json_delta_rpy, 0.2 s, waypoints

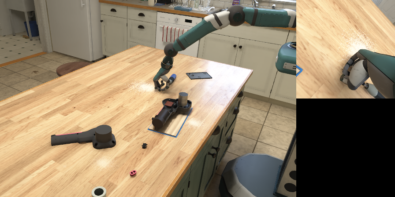R 658 266 9, -45 1 -89, 89 11 -44, 0, tips 18 39 106, 19 52 108, 7 45 63. Base. Camera 85 1429 653, 44 -76 -47, -85 -52 4

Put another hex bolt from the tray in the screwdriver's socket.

{"arm": {"position": {"x": -0.9, "y": 4.2, "z": 0.2}, "rotation": {"roll": 0.1, "pitch": -0.1, "yaw": 0.0}, "thumb": {"thumb_x": 0.0, "thumb_y": 2.2, "thumb_z": -0.8}, "index": {"index_x": 1.0, "index_y": -3.0, "index_z": -2.0}, "middle": {"middle_x": 0.0, "middle_y": 0.0, "middle_z": 0.6}}}
